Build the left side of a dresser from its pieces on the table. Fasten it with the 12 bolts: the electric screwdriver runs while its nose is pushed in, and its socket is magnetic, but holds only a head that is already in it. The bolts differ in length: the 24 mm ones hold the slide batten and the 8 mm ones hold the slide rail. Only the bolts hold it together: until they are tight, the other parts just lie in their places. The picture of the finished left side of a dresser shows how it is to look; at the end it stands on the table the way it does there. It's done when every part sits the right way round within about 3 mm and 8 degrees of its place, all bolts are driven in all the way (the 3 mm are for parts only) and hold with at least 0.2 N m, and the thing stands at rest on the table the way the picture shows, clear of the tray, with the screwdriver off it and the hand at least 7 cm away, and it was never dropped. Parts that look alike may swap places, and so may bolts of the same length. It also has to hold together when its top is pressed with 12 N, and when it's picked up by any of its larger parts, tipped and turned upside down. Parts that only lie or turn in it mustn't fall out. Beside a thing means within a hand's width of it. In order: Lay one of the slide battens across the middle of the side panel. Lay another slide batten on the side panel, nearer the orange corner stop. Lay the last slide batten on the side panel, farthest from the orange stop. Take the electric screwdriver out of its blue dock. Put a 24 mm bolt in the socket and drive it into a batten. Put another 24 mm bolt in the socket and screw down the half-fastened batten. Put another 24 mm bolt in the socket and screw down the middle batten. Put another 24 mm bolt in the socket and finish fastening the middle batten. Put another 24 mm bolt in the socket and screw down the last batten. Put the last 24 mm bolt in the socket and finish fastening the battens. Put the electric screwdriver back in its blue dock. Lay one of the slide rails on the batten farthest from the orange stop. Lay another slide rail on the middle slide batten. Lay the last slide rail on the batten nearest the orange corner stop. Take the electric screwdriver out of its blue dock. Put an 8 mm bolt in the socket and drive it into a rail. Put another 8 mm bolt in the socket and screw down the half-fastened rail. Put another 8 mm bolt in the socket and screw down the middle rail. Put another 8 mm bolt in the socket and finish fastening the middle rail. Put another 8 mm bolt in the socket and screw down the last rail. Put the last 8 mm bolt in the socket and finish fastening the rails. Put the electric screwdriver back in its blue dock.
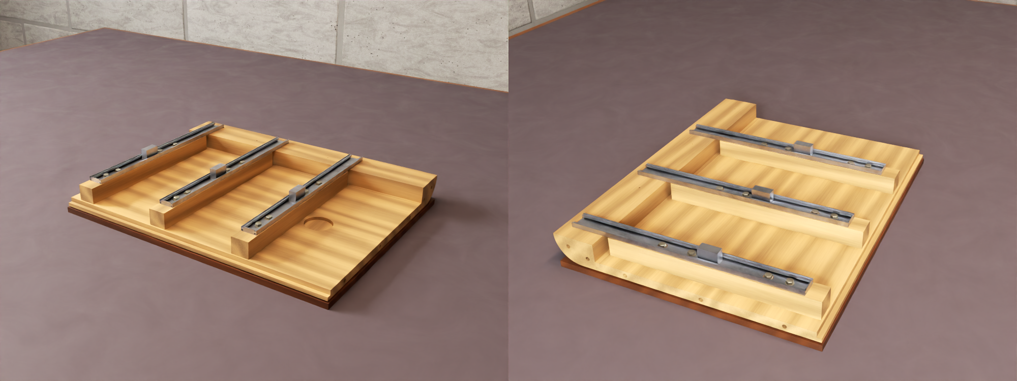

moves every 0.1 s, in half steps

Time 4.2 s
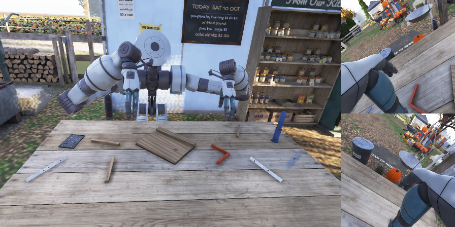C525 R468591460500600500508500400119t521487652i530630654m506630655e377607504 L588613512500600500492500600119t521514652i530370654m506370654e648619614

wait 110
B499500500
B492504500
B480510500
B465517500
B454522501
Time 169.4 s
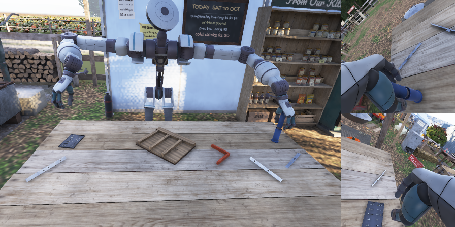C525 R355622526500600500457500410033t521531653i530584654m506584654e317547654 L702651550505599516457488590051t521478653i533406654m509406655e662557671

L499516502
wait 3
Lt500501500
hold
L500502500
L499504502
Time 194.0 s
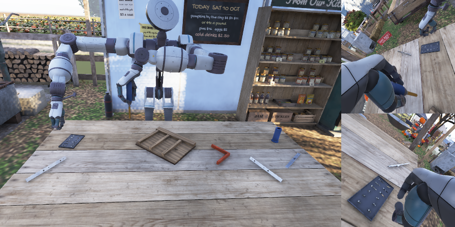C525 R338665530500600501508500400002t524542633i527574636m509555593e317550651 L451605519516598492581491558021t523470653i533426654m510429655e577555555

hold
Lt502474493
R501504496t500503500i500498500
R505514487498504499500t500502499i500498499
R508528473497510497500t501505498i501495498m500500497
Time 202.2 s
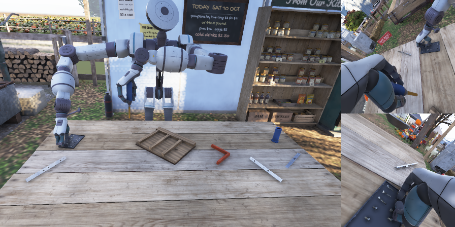C525 R349685514505600496505496400000t524545633i527572635m509554593e320569634 L451605519516598492581491558021t521470653i534426654m510429655e577555555

Rt500503500i500497500
Rt500505500i501495500
Ri501495500
Rt500504500i501496500 L500498500
Rt500500499i500499500
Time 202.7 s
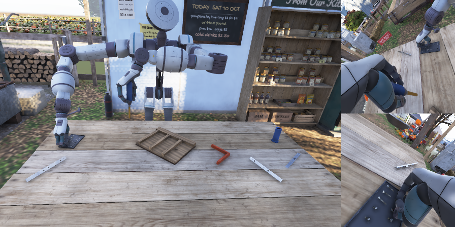C525 R349685514505600496505496400000t524549633i528567635m509554593e320569634 L451605519516598492581491558021t521470653i534426654m510429655e577555555

Rt500502499i500497499m500500497
Rm500499496
hold
R499500502t501503499m500500496
R499498502m500500496
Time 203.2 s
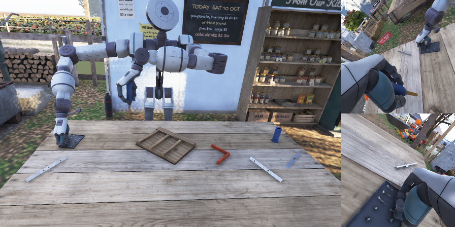C525 R349685514505600496505496400000t524550633i528566635m509554587e320569634 L451605519516598492581491558021t521470653i534426654m510429655e577555555

R499496502m500500496
R500494500m500500496
R500494500
R500494500m500501498
hold
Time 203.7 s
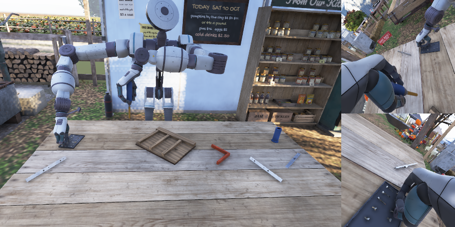C525 R349684515505600496505496400000t524550633i528566635m509555583e320568635 L451605519516598492581491558021t521470653i534426654m510429655e577555555

Rm500501499
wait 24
Rt500502499
hold
hold
Ri501497498
R500496500 L499498502500502500500
R497482501 L499496504500506500500
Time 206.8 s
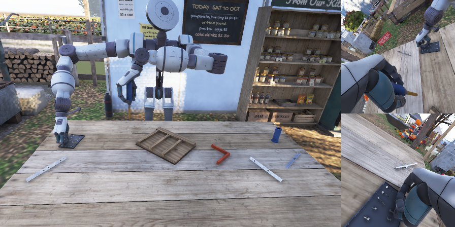C525 R349683515505600496505496400000t524550633i528566635m509555582e320568635 L451605519516598492582491557021t521470653i534426654m510429655e577555555

R500464500 L500496506500512500500
R513448501501500496500 L501494509500518500500e510496502
R530444499501498492500 L502494512500524500500
R558462495501498486500 L501492513502528501500t503474492
R585484493504498480500 L501494513502528501500
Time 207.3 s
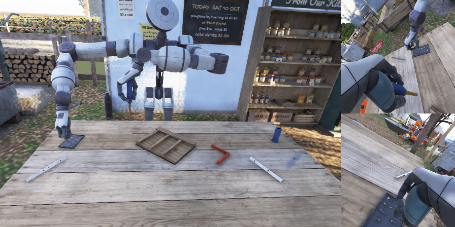C525 R358673514512599497506496400000t524550633i528566635m509555582e319564638 L451604521514598489591491540021t522470653i534426654m510429655e579555555

R600500492504498478500 L502502512500524500500
R602502491504496478500 L501510507500518500500t502474493
R604500492503496475500 L502514505500510500500
R606500493503498475500e511522468 L501516503502504501500
R602502491503498475500
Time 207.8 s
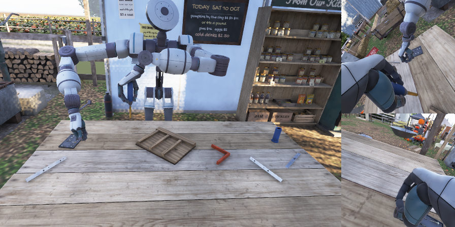C525 R385673513532595501507499400000t524550633i528566635m509555582e321570631 L451607523513598488595491530021t522470653i534426654m510430655e581558556

R603502489503496475500t501503499 L499502502
R601506495503498475500
R602504498504498474500
R605502501505498472500
R604498505506500470500
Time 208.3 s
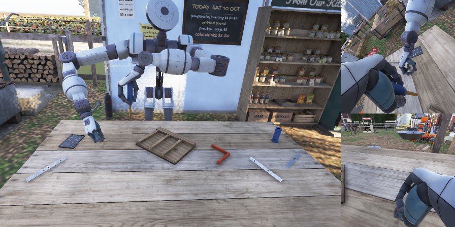C525 R413673512553585506510501400000t524550633i528566635m509555582e325578623 L451608523513599488595491530021t522470653i534426654m510430655e581558556

R601494506505502465500e515528474
R597490506505502461500 L500498500
R589488510505502461500
R585488512507502462500
R580486515507504462500
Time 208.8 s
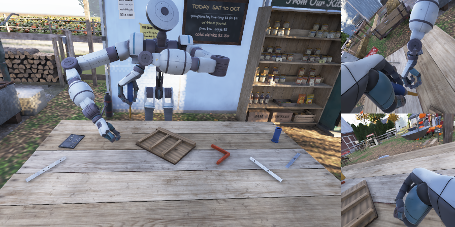C525 R437669515577563509509504400000t524550633i528566635m509555582e329588619 L451608523513599488595491530021t522470653i534426654m510430655e581559556

R575484517505504459500
R562480518505506461500i500498499
R546478518504508463500e520576542
R528474516503510465500
R513476516503510465500
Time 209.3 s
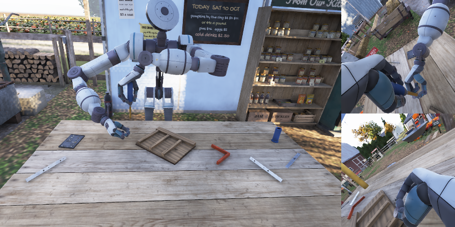C525 R450662519593535506504507400000t524550633i528566635m509555582e334606627 L451608523512599488595492530021t522470653i534426654m510430655e581559556

R500476517503510465500
R491474518504512463500
R486474518504514463500e542590590
R486474520502514462500
R490472520503512465500e558588586
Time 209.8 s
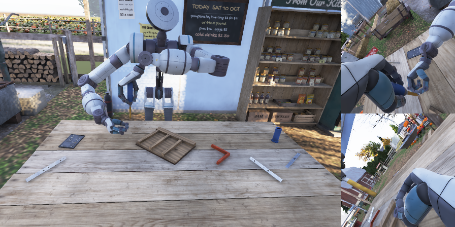C525 R448654523600505496495510401000t524550633i528566635m509555582e342627648 L451608523512599488595492530021t522470653i534426654m510430655e581559556

R496468516502512468500
R511468511502508479500e548554547
R526468506501504487500
R530468499
R525478497
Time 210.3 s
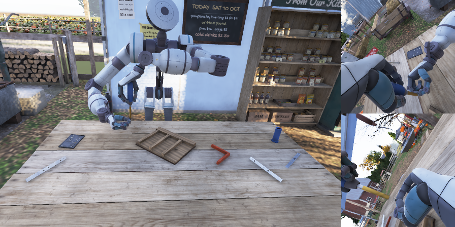C525 R452646524599492491492512401000t524550633i528566635m509555582e350637657 L451608523513599488595491530021t522470653i534426654m510430655e581558556

R516486498
hold
hold
Lt501474492
hold
hold
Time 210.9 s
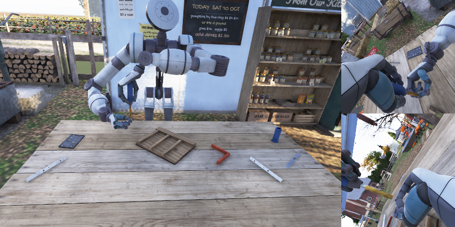C525 R453645524599492491492512401000t524550633i528566635m509555582e350637656 L451608523513599488595491530021t522470653i534426654m510429655e581558556

hold
hold
hold
hold
hold
Lt502474493
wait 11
L504498501
L506498500
L507502499
L506504500
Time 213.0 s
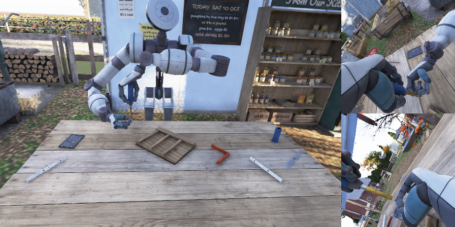C525 R454645524599492491492512401000t524550633i528566635m509555582e350637656 L452608523513599488595491530021t522470653i534426654m510430655e582559556

R500498500 L504506500
L500506500
hold
L497504501
hold
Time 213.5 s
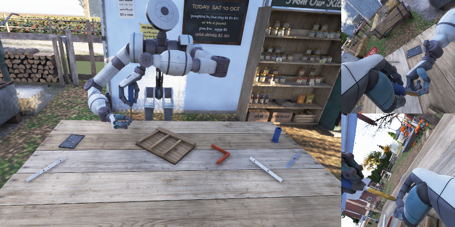C525 R453644524599492491492512401000t524550633i528566635m509555582e350637656 L452610523513599488595491530021t522470653i534426654m510430655e582560556

L500502500
L500502500
hold
Rt501503498
L500500500
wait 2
Li498513495
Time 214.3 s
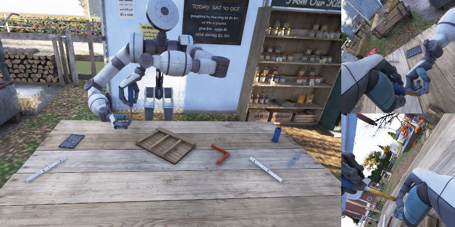C525 R453645524599492491492512401000t524550633i528566635m509555582e350637656 L452610523513599488595491530021t522470653i534426654m510430655e582560556

hold
hold
hold
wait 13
L499502502
L499504502
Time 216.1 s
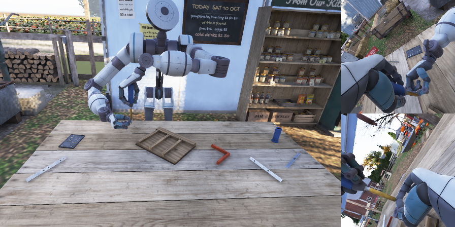C525 R453645524599492491492512401000t524550633i528566635m509555582e350637656 L452611523513598488595491530021t521470653i534427654m510430655e582560556

L497506501
L496508500e496498499
L495510502
L497512501
L499514502
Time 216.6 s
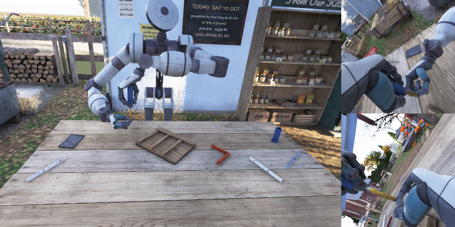C525 R453645524599491491492512401000t524551632i527567636m509555582e350637656 L451612523513598488595491530021t521470653i534427654m510430655e581560556

R502496501 Lt503473493
hold
hold
hold
hold
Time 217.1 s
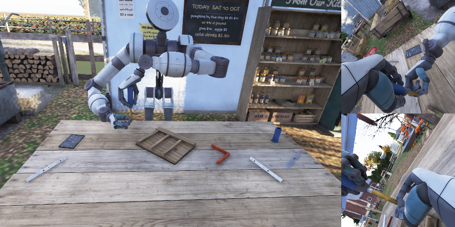C525 R454644524599491491492512401000t522552632i528565635m509555582e350637656 L451613523513599489595491530021t521470653i534427653m510429655e581561556

R500500500t502501500i500498499 L500504500t504473493m498512494
hold
hold
hold
hold
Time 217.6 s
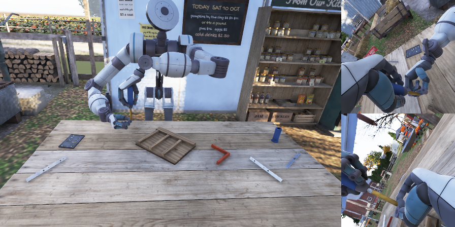C525 R453645524599491491492512401000t522552632i528565635m509555582e350637656 L451613523513599489595491530021t521470653i534427654m508430655e581561556

L500502500
L500504500
Rt503501500
L500504500
Rt503501500
hold
Lt505474493
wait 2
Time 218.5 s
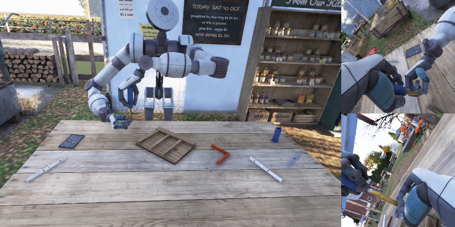C525 R453645524599491491492512401000t522552632i528565635m509555582e350637656 L451613523513599489595491530021t521470653i534427653m508430655e581561556

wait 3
Rt503500501i500499500m500500501
Rm500499502
Rm500499503
Rm500499503
Rm500500503
hold
Rm500500502
Rm500500502
L500498500
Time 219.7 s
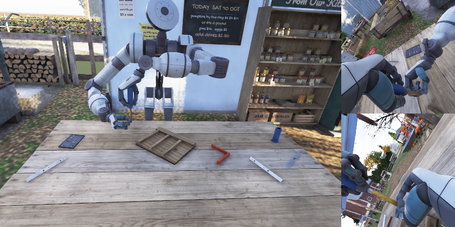C525 R453645524599491491492512401000t522552632i528565635m509554587e350637656 L451613523513599489595491530021t521470653i534427653m508430655e581561556

L500492500m500512494
Ri500499500m500500501 L503488499
L506486500
Rt501500500 L506484500i496514495
Rt501500500m500500501 L504482500
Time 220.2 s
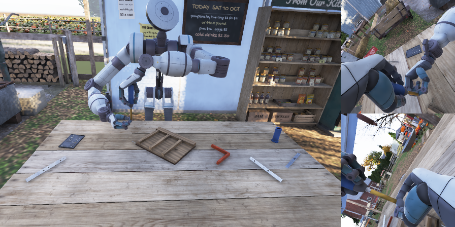C525 R454644524599491491492512401000t524552633i528565636m509554589e350637656 L452611523513599489595491530021t523470653i534426654m509430655e582560556

L502482501
L499482502i498514495
L497480501t502473492m499511495
L498476499
L501474498
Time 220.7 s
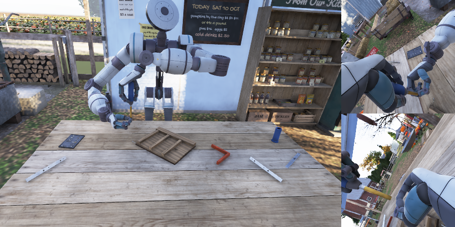C525 R453645524599492491492512401000t524551633i528565636m509554589e350637656 L452606523513599488595491530021t523470653i534426654m509430655e582558556

L500474500
L500480500e500482500
L500488500
Lt501474493
hold
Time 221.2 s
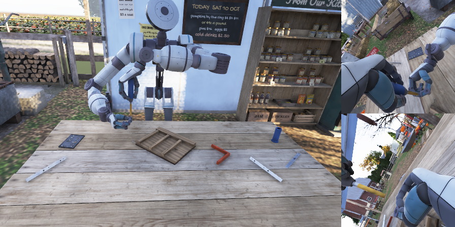C525 R453645524599492491492512401000t524551633i528565636m509554589e350637656 L452603523513599488595491530021t523470653i534426654m509430655e582555556

hold
hold
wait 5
Lt501474493
hold
hold
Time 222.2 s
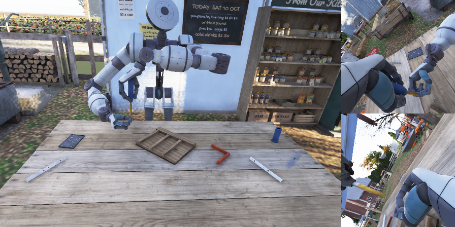C525 R453645524599492491492512401000t524551633i528565636m509554589e350637656 L452603523513599488595491530021t523470653i534426654m509430655e582555556

hold
hold
Lt500474493
hold
Lt500474492
hold
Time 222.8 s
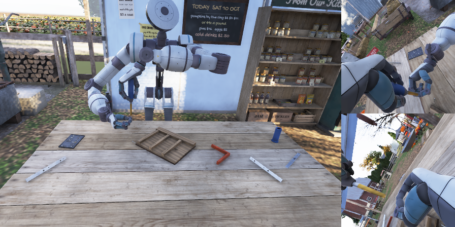C525 R453645524599492491492512401000t524551633i528565636m509554589e350637656 L452603523513599488595491530021t522470653i534426654m509430655e582555556

hold
hold
hold
hold
hold
hold
hold
hold
hold
hold
hold
hold
hold
hold
hold
hold
hold
hold
hold
hold
hold
hold
hold
hold
hold
hold
hold
hold
hold
hold
hold
hold
hold
hold
hold
hold
Lt502474492
hold
hold
hold
hold
hold
hold
hold
Lt501474493
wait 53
R495500502m500500501e506508507 L502494501
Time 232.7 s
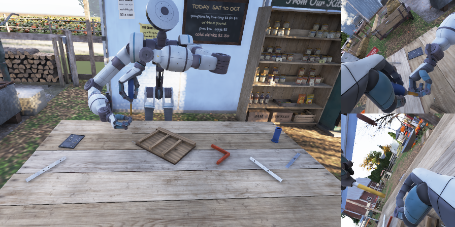C525 R453645524599492491492512401000t524551633i528565636m509554589e350637656 L452603523513599488595491530021t522470653i534426654m509430655e582555556

R481500503t500498500i500502499m500500502 L506480502
R473502504497498501500t500495501i499505500m500500503e513514522 L518474503500496500500
R476506506491494505500t500494501i499506500 L542482504502488501500
R494512509486488509500 L569500504501482503500
R520510510480482513500t500497500 L594506501503478503500e587506537
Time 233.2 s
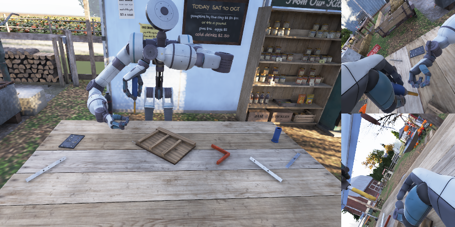C525 R449646525600494494495508400000t524547634i527570636m509554592e353640659 L458600523513599490593492535021t522470653i534426654m509430655e589554559

R539508509474480516500i500501500 L609506502503476503500
R546508510474478518500 L611510503505474504500
R543512511474476518500 L608514504505474504500e592510556
R539510509474476518500 L609510502504474501500
R539508509472478517500 L608506504504474501500
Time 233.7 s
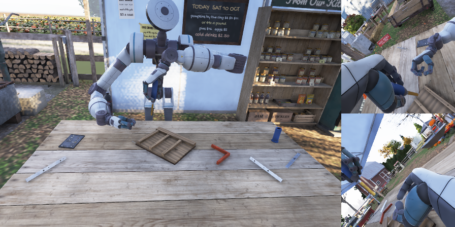C525 R459649529598510514516484403000t524545633i527572636m509554592e359645651 L488603524510599495582494556021t521470653i534426654m509430655e614557573

R541512510473478519500 L608506504504474501500e580502564
R543512511473476519500 L608508500503474499500
R543510511474476518500 L606510499503474499500
R541508512474476518500e510498454 L603512500503474499500e564500566
R538510513474476518500 L606512499503474499500
